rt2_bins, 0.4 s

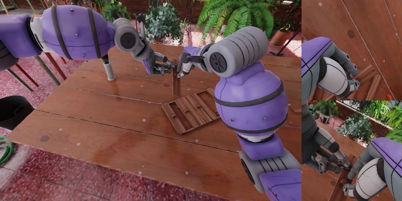R 553 -6 214, 21 26 -94, 95 16 25, 3, tips 15 34 123, 16 60 124, 7 43 72, -10 40 64. L 597 23 200, 23 -93 -29, -31 -36 88, 0, tips 16 -40 123, 23 -56 125, 6 -53 125, -10 -43 55. Base. Head 13 50. Camera 180 17 480, 63 14 -77, 22 -97 0

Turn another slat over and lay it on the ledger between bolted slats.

0 130 130 121 130 129 128 231 128 129 128 128 128 128 128 128 128 128 129 128 128 128 128 128 128 128 255 128 128 128 128 128 128 128 128 128 128 128 128 128 128 128 128 128
